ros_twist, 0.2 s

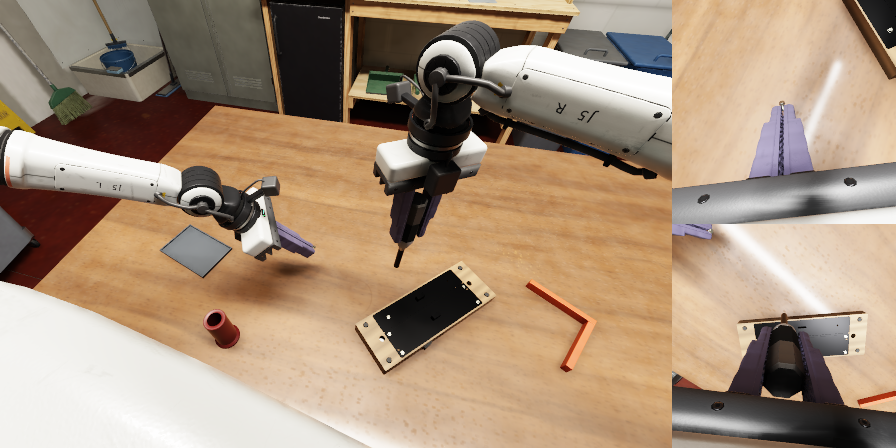R 467 39 224, 0 0 -100, 64 -76 0, 30. L 457 231 77, 36 -45 -82, -77 -63 1, 2. Base. Head 23 50. Camera 141 30 604, 59 25 -77, 39 -92 0

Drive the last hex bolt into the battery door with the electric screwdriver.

right_twist: {linear: {x: 0.000, y: 0.000, z: 0.000}, angular: {x: 0.00, y: 0.00, z: 0.00}}
right_gripper: {position: 0.020}
left_twist: {linear: {x: 0.022, y: -0.146, z: 0.004}, angular: {x: -0.45, y: -0.33, z: -0.65}}
left_gripper: {position: 0.000}
cmd_vel: {linear: {x: 0.000, y: 0.000}, angular: {z: 0.00}}
head: {pan: 0.00, tilt: 0.00}
